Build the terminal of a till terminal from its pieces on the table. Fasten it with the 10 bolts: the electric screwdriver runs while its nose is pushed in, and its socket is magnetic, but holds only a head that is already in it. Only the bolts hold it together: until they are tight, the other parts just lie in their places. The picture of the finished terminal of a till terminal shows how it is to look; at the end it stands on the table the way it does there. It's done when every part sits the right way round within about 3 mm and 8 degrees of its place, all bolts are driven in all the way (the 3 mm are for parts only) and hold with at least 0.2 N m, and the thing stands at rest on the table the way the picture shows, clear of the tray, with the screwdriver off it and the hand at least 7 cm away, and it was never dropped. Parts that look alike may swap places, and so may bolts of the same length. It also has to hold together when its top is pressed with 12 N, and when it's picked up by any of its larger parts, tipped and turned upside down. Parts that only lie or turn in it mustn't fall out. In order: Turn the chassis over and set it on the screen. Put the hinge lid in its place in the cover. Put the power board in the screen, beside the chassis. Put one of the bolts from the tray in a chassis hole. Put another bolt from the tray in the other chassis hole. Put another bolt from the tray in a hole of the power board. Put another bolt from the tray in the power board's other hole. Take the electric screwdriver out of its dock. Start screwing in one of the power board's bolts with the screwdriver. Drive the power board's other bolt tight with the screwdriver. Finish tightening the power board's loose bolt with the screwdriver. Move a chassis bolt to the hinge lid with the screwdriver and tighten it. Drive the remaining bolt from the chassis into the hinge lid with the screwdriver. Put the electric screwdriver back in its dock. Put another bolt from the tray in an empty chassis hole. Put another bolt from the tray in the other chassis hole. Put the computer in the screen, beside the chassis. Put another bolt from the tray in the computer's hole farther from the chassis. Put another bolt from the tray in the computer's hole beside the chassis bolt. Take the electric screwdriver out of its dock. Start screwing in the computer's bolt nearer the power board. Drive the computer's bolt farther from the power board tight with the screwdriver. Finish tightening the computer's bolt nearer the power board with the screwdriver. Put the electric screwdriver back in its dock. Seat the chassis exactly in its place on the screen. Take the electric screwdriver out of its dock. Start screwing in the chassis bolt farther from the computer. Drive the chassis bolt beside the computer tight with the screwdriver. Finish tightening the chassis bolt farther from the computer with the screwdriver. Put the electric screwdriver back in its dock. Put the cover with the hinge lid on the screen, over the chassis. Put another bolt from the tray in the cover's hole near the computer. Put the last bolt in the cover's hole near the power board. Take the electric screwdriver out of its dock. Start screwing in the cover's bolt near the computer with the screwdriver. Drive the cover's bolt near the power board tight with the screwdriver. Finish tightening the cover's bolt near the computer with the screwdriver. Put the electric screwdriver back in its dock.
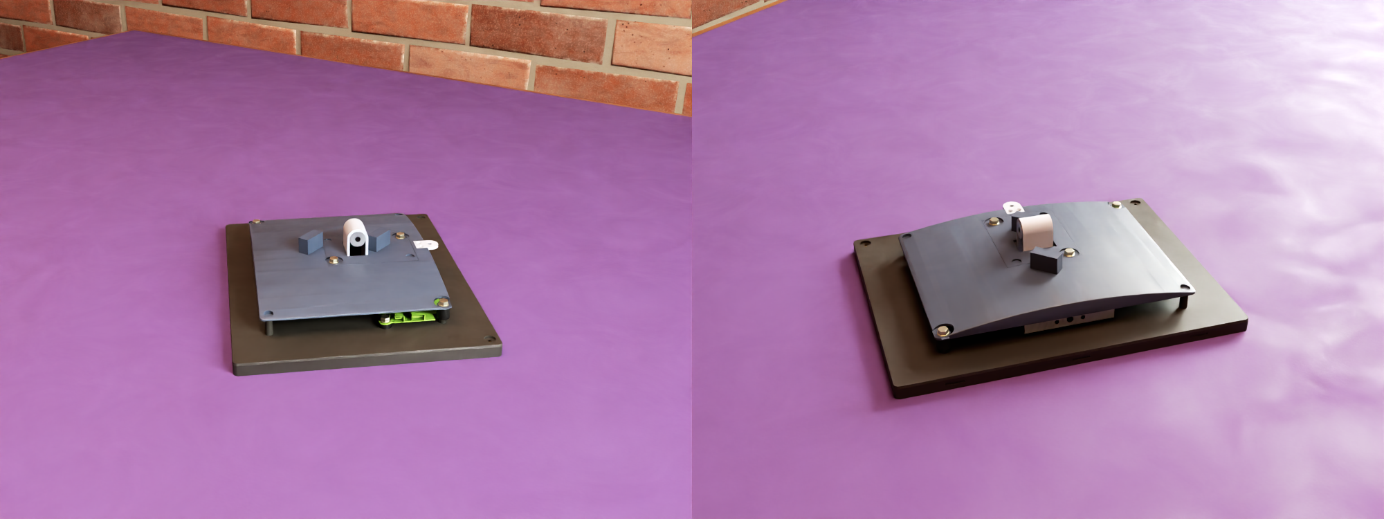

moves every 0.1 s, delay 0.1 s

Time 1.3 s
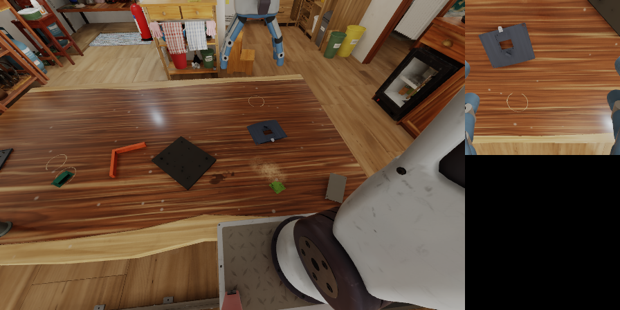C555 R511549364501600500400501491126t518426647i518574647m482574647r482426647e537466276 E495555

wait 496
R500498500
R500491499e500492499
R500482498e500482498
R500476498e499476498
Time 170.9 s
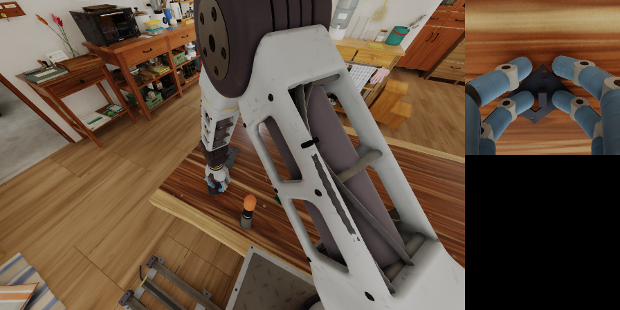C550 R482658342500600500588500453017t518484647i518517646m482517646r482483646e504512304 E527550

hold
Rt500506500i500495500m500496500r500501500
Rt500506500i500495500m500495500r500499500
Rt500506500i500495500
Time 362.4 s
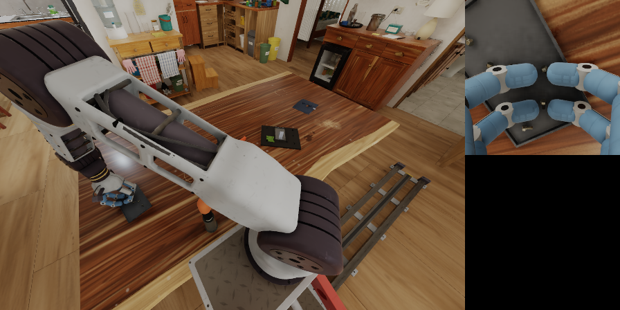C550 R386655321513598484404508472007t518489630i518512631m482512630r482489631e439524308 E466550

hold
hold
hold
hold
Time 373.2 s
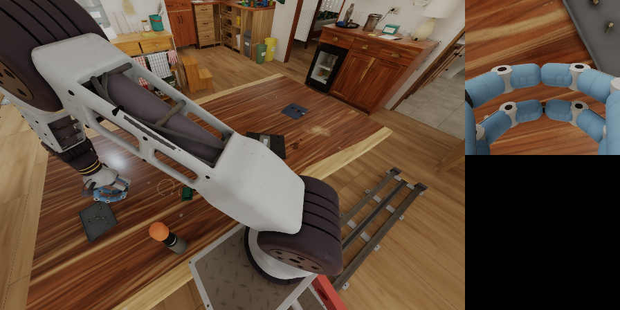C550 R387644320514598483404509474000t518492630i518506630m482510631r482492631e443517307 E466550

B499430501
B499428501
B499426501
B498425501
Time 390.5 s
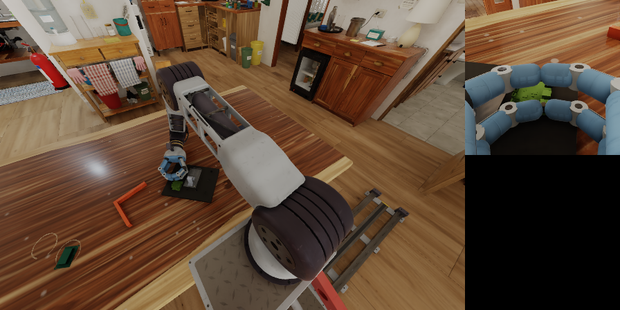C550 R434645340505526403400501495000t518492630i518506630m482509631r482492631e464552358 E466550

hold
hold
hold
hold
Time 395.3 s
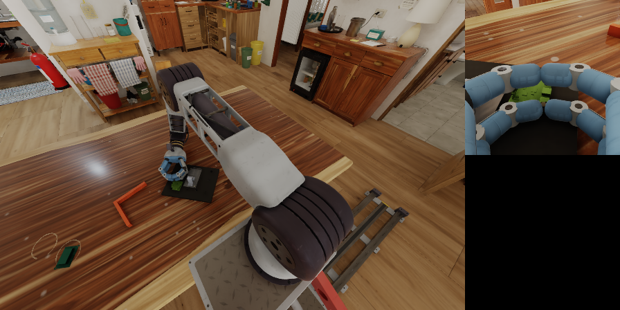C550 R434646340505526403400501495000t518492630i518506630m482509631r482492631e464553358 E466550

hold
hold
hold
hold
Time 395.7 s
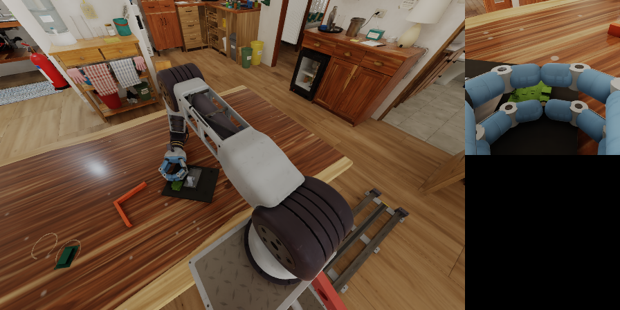C550 R434647340505526403400501495000t518492630i518506630m482509631r482492631e464553358 E466550

hold
hold
hold
Ri500499499
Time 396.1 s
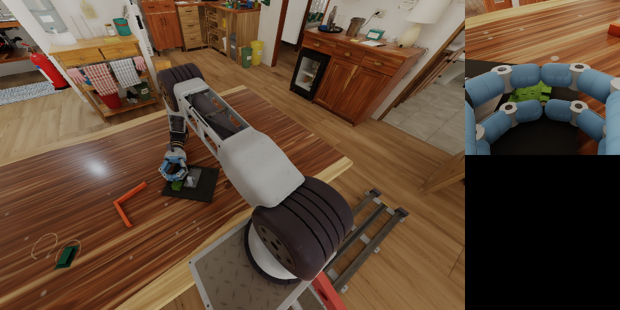C550 R434647340505526403400501495000t518492630i518506630m482509631r482492631e464553358 E466550

Rt500499500i500501500m500498499r500501499
Rt500498501i500503501m500499500r500499500
Ri500503501m500501500r500498500
Rt500497501i500504501m500502500r500497500
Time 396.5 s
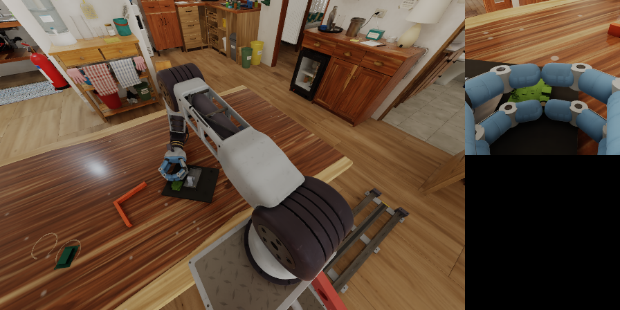C550 R434647340505526403400501495001t518491630i518508630m482509631r482491631e464553358 E466550

Rt500498500i500503500
hold
hold
hold
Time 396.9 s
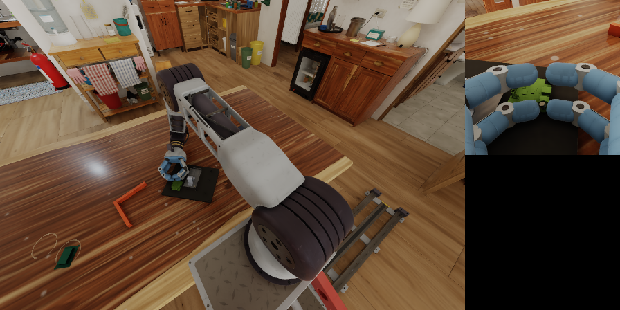C550 R434647340505526403400501495006t518489631i518511630m482511631r482489631e464553358 E466550

hold
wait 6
R500498500
R501495499
R501492499
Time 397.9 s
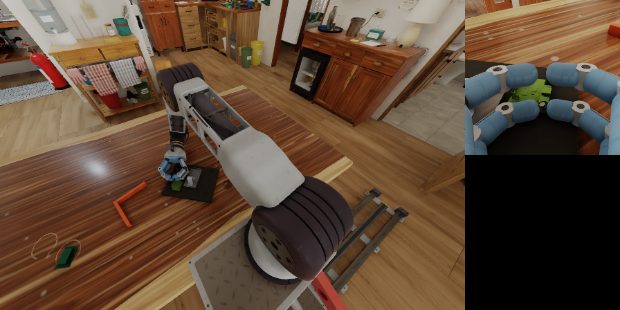C550 R434646340505526403400501495006t518489630i518511630m482511631r482489631e464553358 E466550

R500490500
R500490500
R500492500e503496496
R500494501
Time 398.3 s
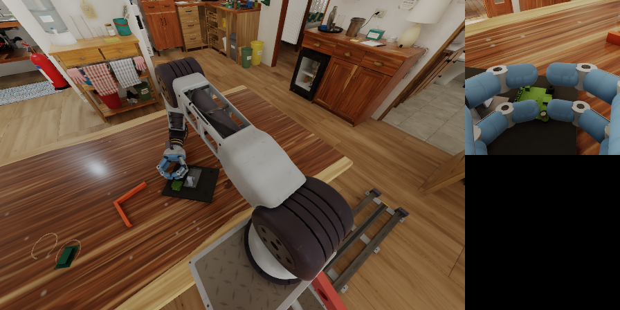C550 R434643340505526403400501495006t518489630i518511630m482511631r482489631e464550357 E466550

hold
R499502501
hold
hold
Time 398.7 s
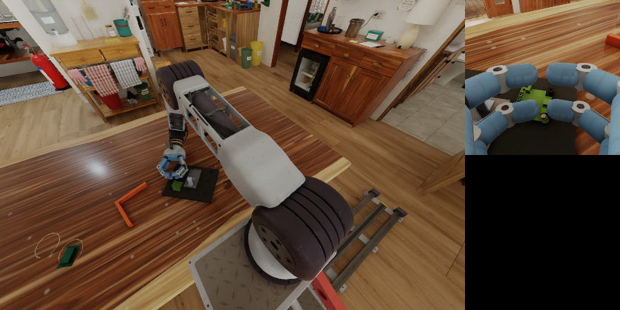C550 R433644341505526403400501495006t518489630i518511630m482511631r482489631e464551358 E466550

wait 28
B500502500
B500509500
B501520500
B501531500
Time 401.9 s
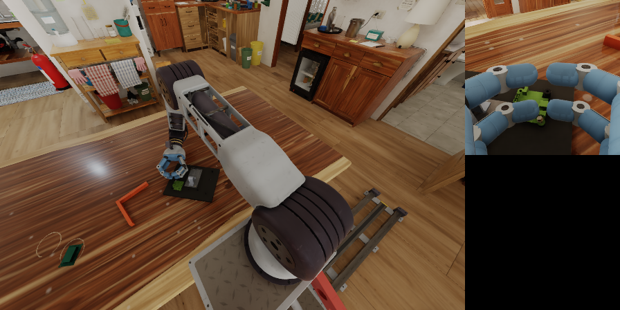C550 R433644341505526403400501495006t518489630i518511630m482511631r482489631e465551358 E466550

B501541500
B501549499
B502556499
B502562499
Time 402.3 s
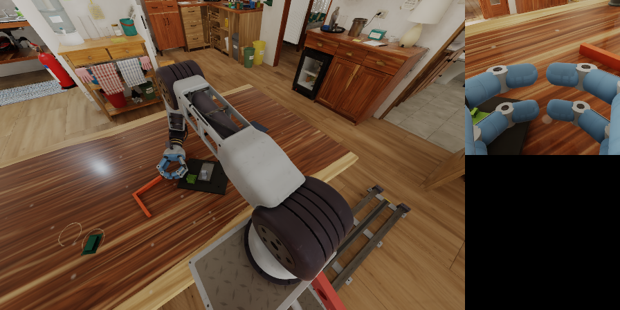C550 R433644341505526403400501495006t518489630i518511630m482511631r482489631e464551358 E466550

B502566500
B501569500
B501571499
B502571499
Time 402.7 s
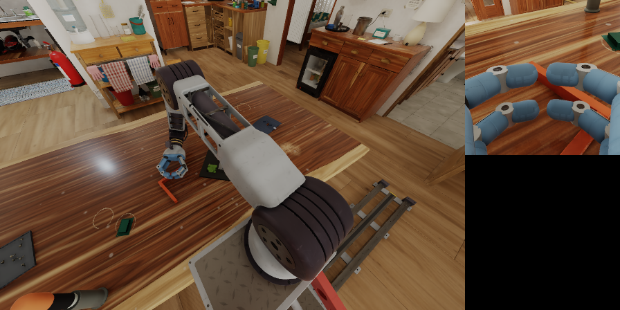C550 R433644341505526403400501495006t518489630i518511630m482511631r482489631e467551360 E466550

B502568499
B502564500
B502558500
B501552500
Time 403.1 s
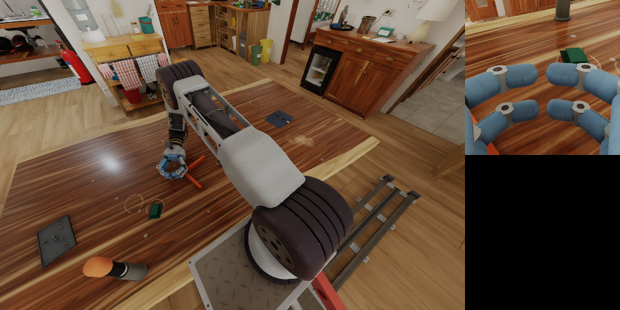C550 R433644341505526403400501495006t518489630i518511630m482511631r482489631e464551358 E466550

B500544499
B501535499
B501525500
B500514500
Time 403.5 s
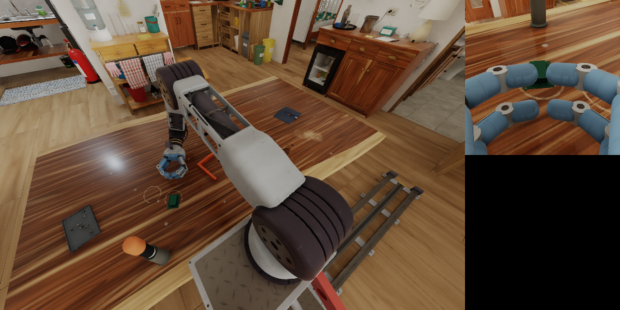C550 R433644341505526403400501495006t518489630i518511630m482511631r482489631e464551357 E466550

hold
hold
hold
hold
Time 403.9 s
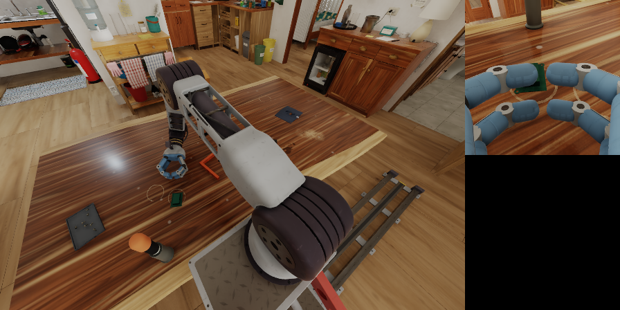C550 R433644341505526403400501495006t518489630i518511630m482511631r482489631e464551358 E466550

hold
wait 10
R500498500
R499493500
R495487499t500499500i500501500m500501500
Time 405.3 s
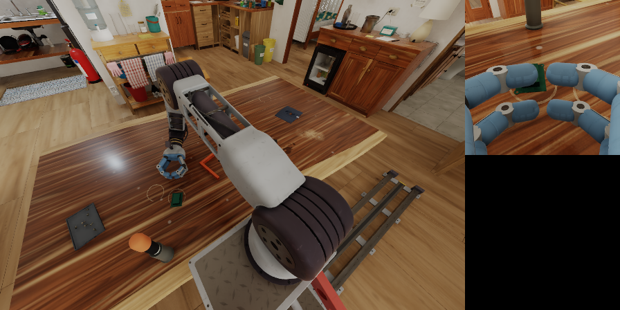C550 R433643341505526403400501495006t518489630i518511630m482511631r482489631e464551357 E466550

R482484492502499499500
R468484484505497499500
R457489476510494498500
R453495473516490497500
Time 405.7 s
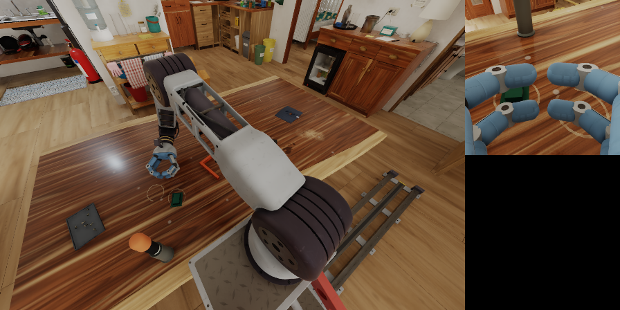C550 R421637335509533406400503491008t518488630i518512630m482512631r482489631e457544350 E466550

R450500471524487497500
R449502470530485499500
R449500470533485503500
R450499471533486507500
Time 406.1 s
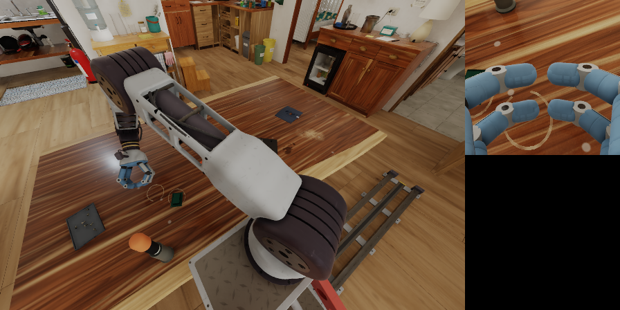C550 R401638324527566430404512474008t518488630i518512630m482512631r482489631e444535329 E466550

R452501471532487511500
R452504471530488515500
R453504471526489517500
R453504472521491517500
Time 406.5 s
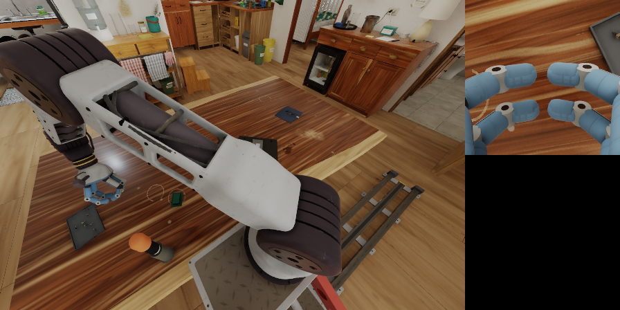C550 R380640313521592468408508461008t518488630i518512630m482512631r482489631e438525307 E466550

R452505475515493514500
R453508478509496510500
R461515482504498506500
R472520486
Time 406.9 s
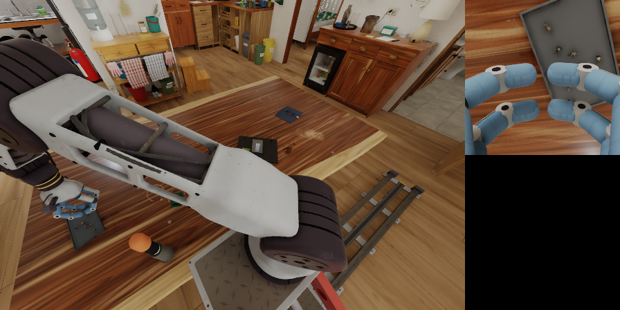C550 R361643304509598484411501455008t518488630i518512630m482512631r482489631e432529297 E466550

R486520492
R496516497
hold
R501503501
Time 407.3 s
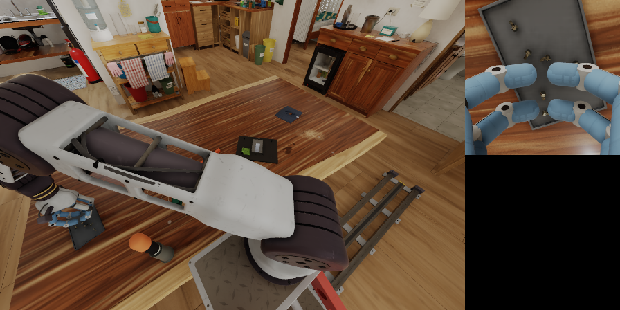C550 R357650302508598484411500455008t518488630i518512630m482512631r482489631e430536295 E466550

hold
hold
hold
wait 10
R500500500501500500500
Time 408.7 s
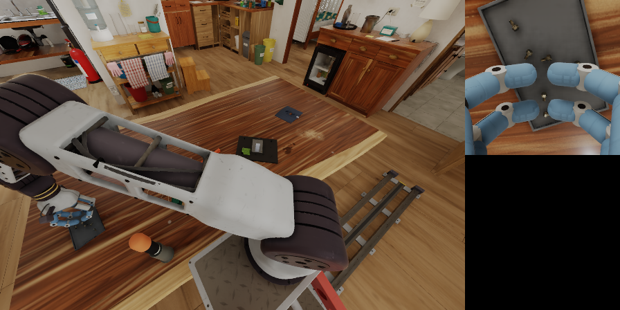C550 R357650302508598484411500455008t518488630i518512630m482512631r482489631e430536296 E466550

R500499500501501500500
R500499499501502500500
hold
hold
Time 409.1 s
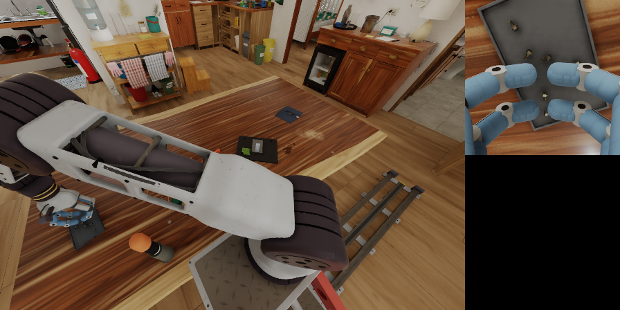C550 R358650302508599485410500457008t518488630i518512630m482512631r482489631e430535295 E466550

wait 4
R499501500
R499503500
R499506500
R499508500
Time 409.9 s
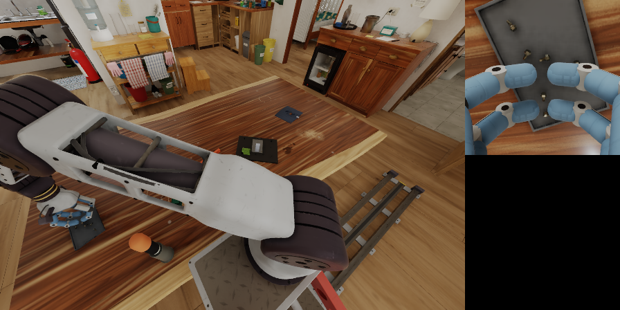C550 R357651302508599485410500457008t518488630i518512630m482512631r482489631e429536295 E466550

R500509500
R500509500
R500508500
R500506500
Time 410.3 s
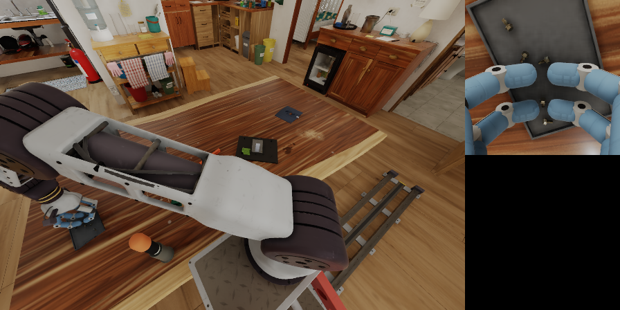C550 R357655302508599485410500457008t518488630i518512630m482512631r482489631e429539295 E466550

hold
hold
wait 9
R501500499501499501500
R501500499502498502500
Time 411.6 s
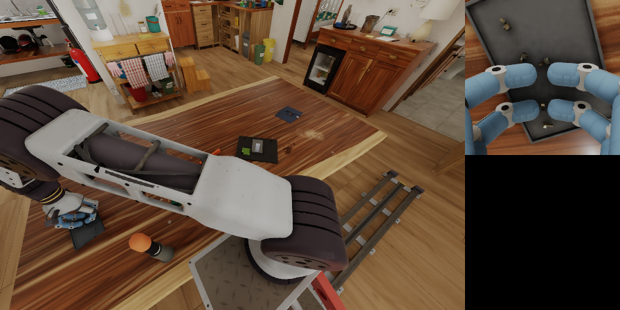C550 R357655302508599485410500457008t518488630i518512630m482512631r482489631e428539295 E466550

hold
hold
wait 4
R500501501
R500502501
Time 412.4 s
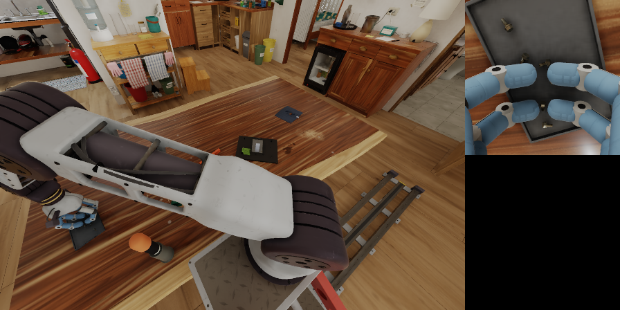C550 R357655302506599487411500455008t518488630i518512630m482512631r482489631e429538295 E466550

R501502500
hold
hold
hold
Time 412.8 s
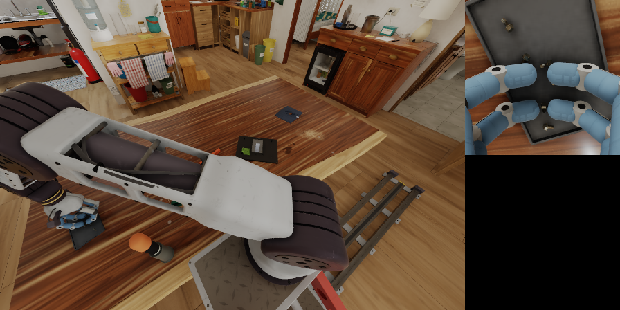C550 R358656302506599487411500455008t518488630i518512630m482512631r482489631e429538295 E466550

hold
hold
hold
hold
R499501500
R499502500
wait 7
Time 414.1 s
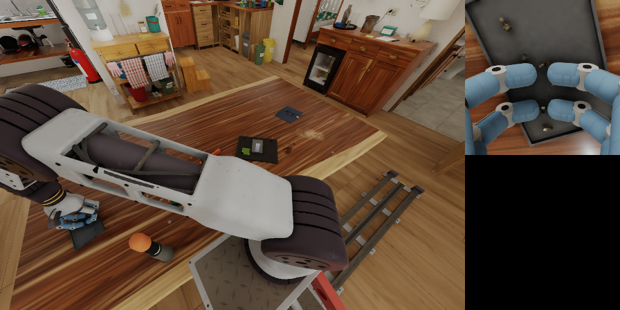C550 R357656302506599487411500455008t518488630i518512630m482512631r482489631e428539295 E466550

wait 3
R500500500499500499500
R500499500498501497500
R500498500498502497500
hold
R500500500499500499500
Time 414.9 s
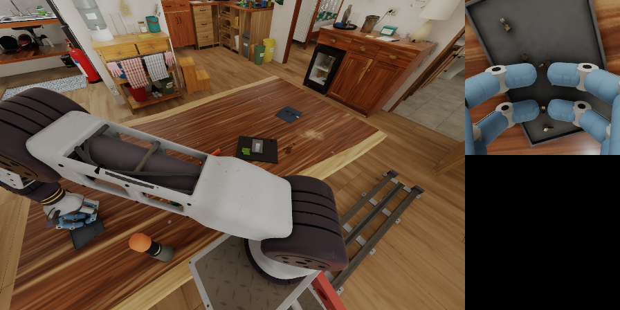C550 R357656302509598485410501456008t518488630i518512630m482512631r482489631e428540295 E466550

hold
R500500501500500500500
hold
R500501500
